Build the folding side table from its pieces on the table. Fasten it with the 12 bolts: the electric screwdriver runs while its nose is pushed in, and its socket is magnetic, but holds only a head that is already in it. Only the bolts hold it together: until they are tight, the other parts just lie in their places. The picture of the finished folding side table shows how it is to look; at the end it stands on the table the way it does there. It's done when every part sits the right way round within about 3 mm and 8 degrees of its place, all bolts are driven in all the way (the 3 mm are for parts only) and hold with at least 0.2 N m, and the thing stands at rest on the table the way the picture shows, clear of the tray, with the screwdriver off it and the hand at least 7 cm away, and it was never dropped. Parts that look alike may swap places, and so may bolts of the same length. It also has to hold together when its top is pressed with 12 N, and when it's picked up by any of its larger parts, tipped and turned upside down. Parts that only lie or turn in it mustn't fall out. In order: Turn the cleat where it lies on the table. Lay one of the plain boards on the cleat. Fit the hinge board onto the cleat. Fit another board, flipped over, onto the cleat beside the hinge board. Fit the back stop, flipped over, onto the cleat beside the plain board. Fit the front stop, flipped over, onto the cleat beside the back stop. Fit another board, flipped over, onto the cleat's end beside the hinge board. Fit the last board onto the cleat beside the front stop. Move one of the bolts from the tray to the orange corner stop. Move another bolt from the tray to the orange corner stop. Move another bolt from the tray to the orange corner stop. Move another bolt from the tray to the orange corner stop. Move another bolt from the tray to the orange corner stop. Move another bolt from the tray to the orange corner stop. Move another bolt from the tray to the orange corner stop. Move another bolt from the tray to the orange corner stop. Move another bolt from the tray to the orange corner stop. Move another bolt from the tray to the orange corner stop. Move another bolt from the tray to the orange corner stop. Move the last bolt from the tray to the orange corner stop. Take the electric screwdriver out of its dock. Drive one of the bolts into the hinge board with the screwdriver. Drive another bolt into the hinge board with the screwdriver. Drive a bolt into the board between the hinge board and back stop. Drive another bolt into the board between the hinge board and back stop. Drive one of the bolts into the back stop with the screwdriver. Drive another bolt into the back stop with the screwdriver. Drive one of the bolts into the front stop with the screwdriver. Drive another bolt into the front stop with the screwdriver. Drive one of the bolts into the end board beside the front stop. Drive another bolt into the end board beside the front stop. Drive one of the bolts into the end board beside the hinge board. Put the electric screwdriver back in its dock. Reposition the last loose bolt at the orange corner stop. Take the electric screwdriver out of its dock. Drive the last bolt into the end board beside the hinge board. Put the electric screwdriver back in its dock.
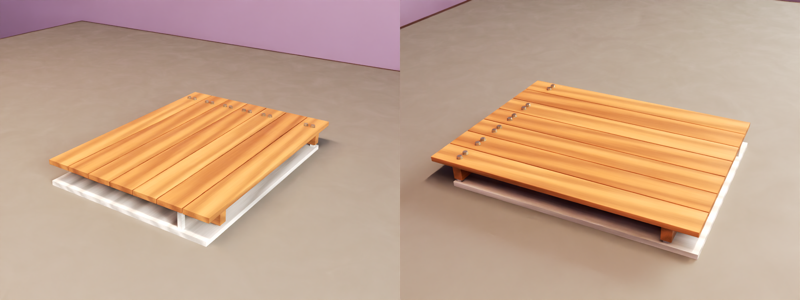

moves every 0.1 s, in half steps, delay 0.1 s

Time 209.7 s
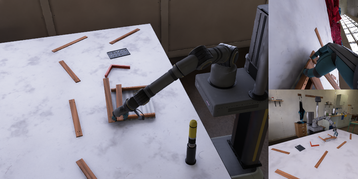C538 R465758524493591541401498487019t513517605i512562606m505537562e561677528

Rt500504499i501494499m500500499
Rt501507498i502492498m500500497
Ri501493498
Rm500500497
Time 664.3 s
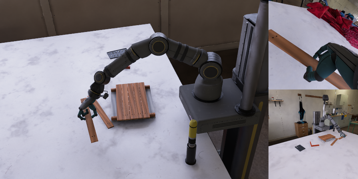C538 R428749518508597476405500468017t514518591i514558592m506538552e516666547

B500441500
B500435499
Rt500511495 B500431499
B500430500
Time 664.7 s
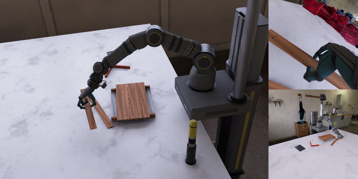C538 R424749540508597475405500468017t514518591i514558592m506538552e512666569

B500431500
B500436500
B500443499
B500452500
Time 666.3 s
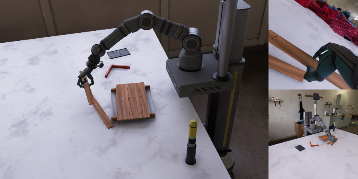C538 R416749584508597475405500469017t514518591i514558592m506538552e505666612

hold
hold
hold
Rt501510496
hold
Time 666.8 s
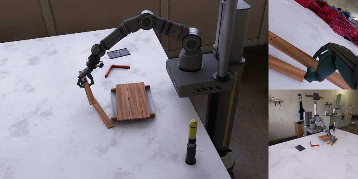C538 R416749584508597475405500469017t513518591i514558593m506538552e505666612

hold
hold
R502496500502496500500
R506490500504490500500
R512480497508478499500
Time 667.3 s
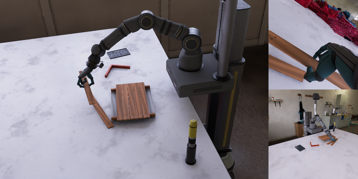C538 R416749584508597475405500468017t513518591i514558593m506538552e505666612

R520468493512464501500
R525462490518452501500
R529460490520440501500
R533464490522434500500
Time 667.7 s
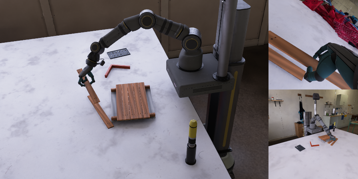C538 R419745583511598484413502451017t513518591i514558593m506538552e506664612

R533470490522432500500
R535476488522430500500
R537480487522430500500
R537484487520430499500
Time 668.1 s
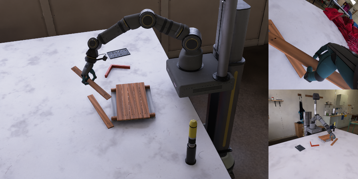C538 R425740582513599501436509424017t514518591i514558593m506538552e505664610

R539488489518430499500
R539492489518430497500
R538494491516428499500
R538498491516428497500
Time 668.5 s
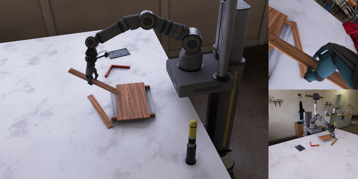C538 R431738580511598515468518407017t514518591i514558593m506538552e505665608

R538502491514428497500
R539504489512430495500
R539506489510430495500
R539508489510432493500
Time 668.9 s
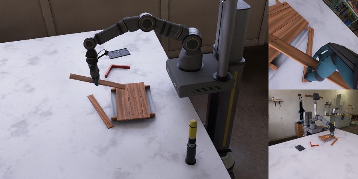C538 R435739579505597525501525403017t514518591i514558593m506538552e504667606

R541510491509430491500
R539512491507430491500
R539512489507430489500
R539514489505430488500
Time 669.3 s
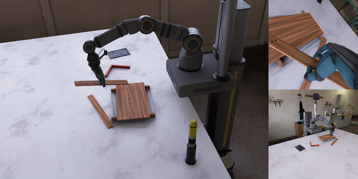C538 R441740578498595530537528412017t514518591i514558593m506538552e503669603

R539516491505430486500
R541516491505430486500
R542516493503430484500
R542514493503432482500
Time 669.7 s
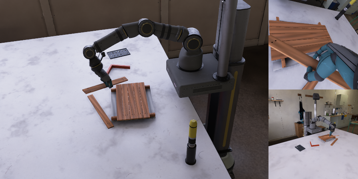C538 R447742577493595531569527432017t514518591i514558593m506538552e502672600

R542512493502432478500
R541508491500434476500
R541506491500434474500
R541504491500436474500
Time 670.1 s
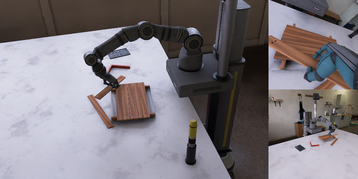C538 R454745575492596528593518466017t514518591i514558592m506538552e502674595

R540502493500438472500
R536508492500446474500
R528518494500458478500
R518526497499472486500
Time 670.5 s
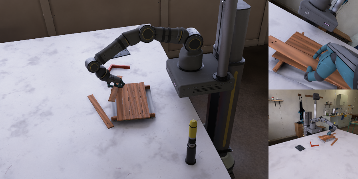C538 R460746573497596526600504498017t514518591i514558592m506538552e502677591

R510526499499484492500
R504522500
hold
hold
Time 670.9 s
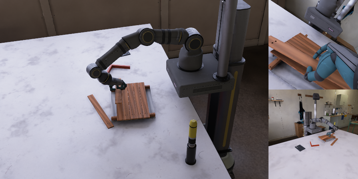C538 R462749573499597526600499507017t514518591i514558592m506538552e502679590

hold
hold
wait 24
R500502502502500500500
R500504502504500500500
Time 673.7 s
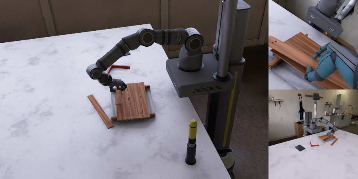C538 R462750573499597526600499507017t514518591i514558592m506538552e502679589

R500510502510500499500
R500518502516500501500
R500526502522500500500
R500532502524500500500
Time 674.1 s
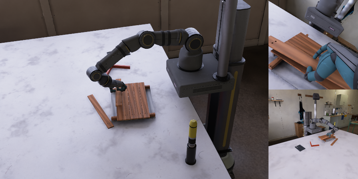C538 R462753573499595532600498507017t514518591i514558592m506538552e501683587

R500532502522500500500
R500530502518500501500
R500524502
R500518500506500500500
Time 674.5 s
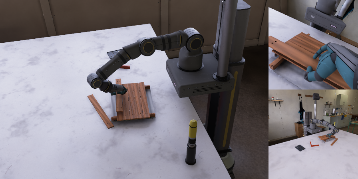C538 R462757574499591542600498507017t514518591i514558592m506538552e502690584

hold
hold
hold
hold
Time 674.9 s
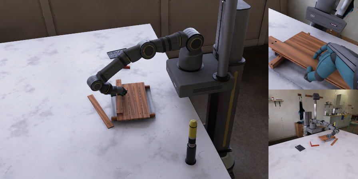C538 R462759574499590543600497507017t514518591i514558592m506538552e502693582

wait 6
R502500502
R502502502
hold
R500502502
R500502502
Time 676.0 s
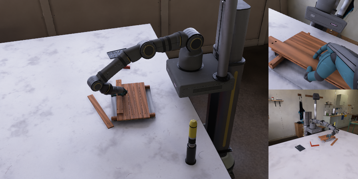C538 R462759574499590543600497507017t514518591i514558592m506538552e502693582

R500504500t501511496
R500504500
R500506500
R500498502
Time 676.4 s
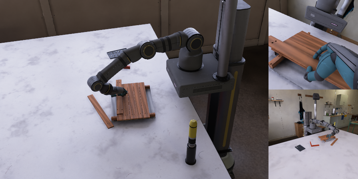C538 R462759574499590543600497507017t514518591i514558592m506538552e502694582

hold
hold
hold
hold
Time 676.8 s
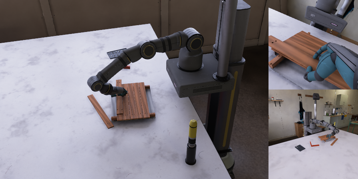C538 R462759574499590543600497507017t514518591i514558592m506538552e502693582

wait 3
R500500500t501510496i502488495
Rt500505498i501495498
Rt500499500i500501500
hold
Rt500498500i500502500
Rt499497500i499503500
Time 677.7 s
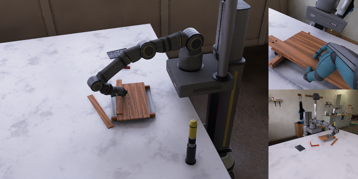C538 R462759574499590543600497507018t514517591i514559592m506538552e502694582

Rt499495500i499504500
Rt499492500i499510499m500499504
Rt499492501i499510500m500499505
Rt499496500m500500505
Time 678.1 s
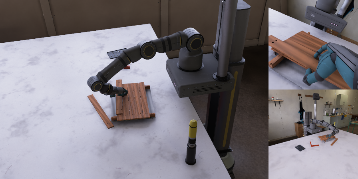C538 R462759574499590543600497507028t513511591i513566592m506537554e502694582

Rt500499500m500500505
Rm500500505
hold
Ri500499500
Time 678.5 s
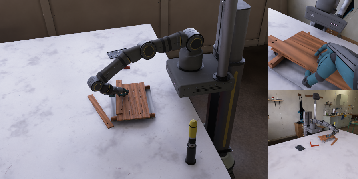C538 R462759574499590543600497507033t513508592i513571593m506537561e502694582

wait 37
R500496502
R500474502
R502444502
R502440500
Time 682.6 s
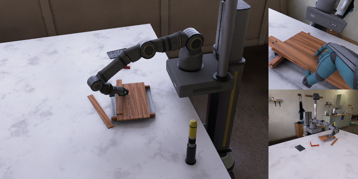C538 R462757574499590543600497507033t513508592i513570593m506537562e502691583

R502456502
hold
hold
hold
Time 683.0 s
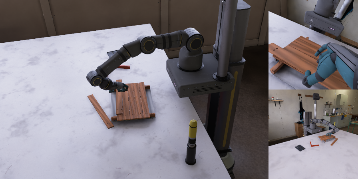C538 R462751574499590543600497507033t513508592i513570593m506537562e502687583

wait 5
Rt500499503i500503504
Rt501494509i499508510
Rt501488512i500514511
Rt500484508i501512507
Rt501489503i501509501
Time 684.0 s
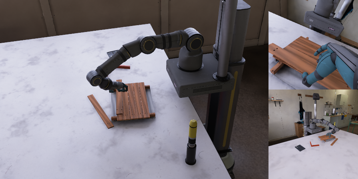C538 R462751574499590543600497507044t514502601i512581603m506537562e502687583

Rt499494499
Rt499497499
hold
hold
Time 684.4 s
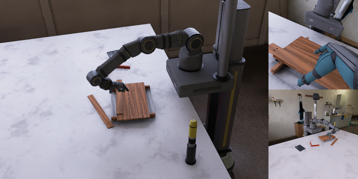C538 R462751574499590543600497507061t513489603i513588604m506537562e502687583

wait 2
Rt500508501i500497501
R498498506496506500500t500513501i500492501
R497496512490514501500t500516501i500488501
R496494524480528501500t500512500i500490500
R494492536474542502500t500506500i500494499
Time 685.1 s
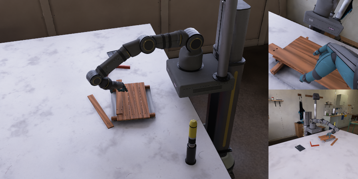C538 R462751574500591542600497505044t513501604i512580607m506537562e502686584

R493492545470554502500t500504500i500503499
R493492549468562502500t500510500i500495500m500499499
R495492546470566502500t501517499i501486500m500500497
R497492546472568500500t501520497i501480499
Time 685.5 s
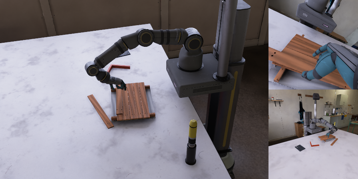C538 R461750580509596525597497476029t513512604i513572606m506537561e500679599

R495492544476570500500t500492500i500502499m499500502
R495492544478570500500t499486501i499509500
R493494545482572497500
R493494545484572497500m500500501
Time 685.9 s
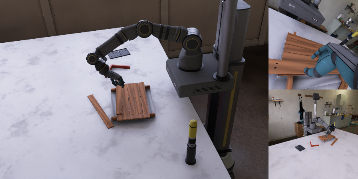C538 R461750586514599510585493447025t513514604i513567605m505537562e501676609

R495494542486572495500
R495494542488572495500
R497494538490572495500
R497494538489572493500
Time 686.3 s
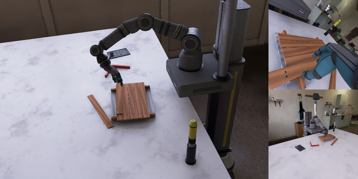C538 R460749592517598496559486420032t512508604i512571606m505537562e504671620

R498496536491572493500
R498496536491572491500
R498496536493572490500
R498496534495572488500
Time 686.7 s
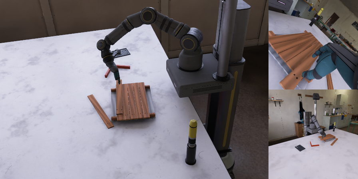C538 R460748597517597485524481405033t512508604i512571606m505537562e509667629

R498496534495572488500
R496496534495572488500
R496496534497572486500
R498496532497572486500
